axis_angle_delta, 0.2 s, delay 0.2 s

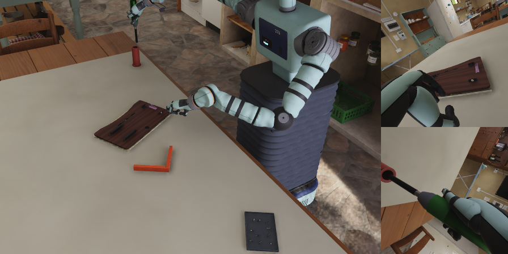R 498 -663 276, 23 -84 -49, 91 36 -19, 0, tips 54 80 67, 18 40 80, 5 26 66. L 568 -22 67, 2 -40 -92, -86 46 -21, 12, tips 15 -22 91, 15 -56 92, 5 -37 62. Base. Camera 1173 1195 1003, -39 -70 -59, -88 48 0

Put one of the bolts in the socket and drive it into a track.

right position: 0.9 5.5 0.3; rotation: 0.30 0.04 0.95 4.2; thumb: 0.0 -0.1 0.1; index: 0.0 -0.4 -0.7; middle: -0.1 0.1 -0.9
left position: -0.1 8.2 0.4; rotation: 0.33 0.34 0.88 8.6; gripper: 0.6; thumb: 0.0 -0.4 0.0; index: 0.0 0.4 0.0; middle: 0.0 0.0 0.0
base: 0.0 0.0 0.0
